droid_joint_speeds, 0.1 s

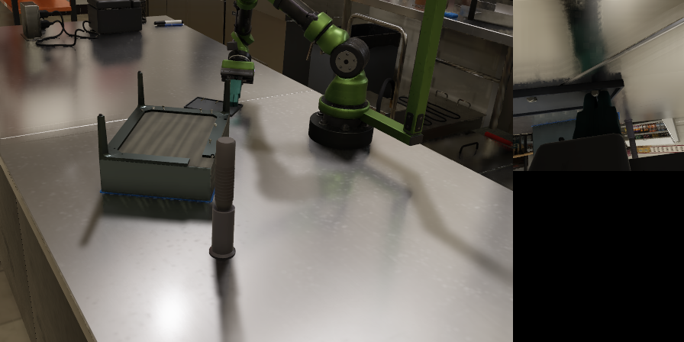R joints 52 54 -40 101 20 111 -30, 155 -304 21, 44 58 -68, -80 61 0, 2. Camera 977 1098 604, -49 -75 -44, -85 52 5

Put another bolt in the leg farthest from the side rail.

[-0.04, -0.01, 0.00, 0.04, 0.03, -0.02, 0.01, 1.00]
